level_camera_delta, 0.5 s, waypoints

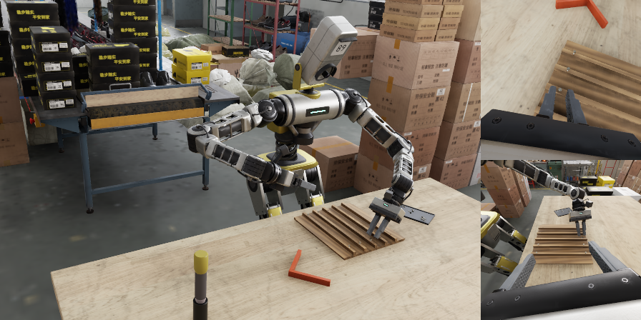R 230 656 1350, 78 46 43, 56 -20 -80, 100. L 513 851 1377, -49 75 -43, -63 3 78, 20. Base. Camera 897, 2 39 92, 100 -5 0

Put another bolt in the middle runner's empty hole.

R500500500 L553460556537478485500
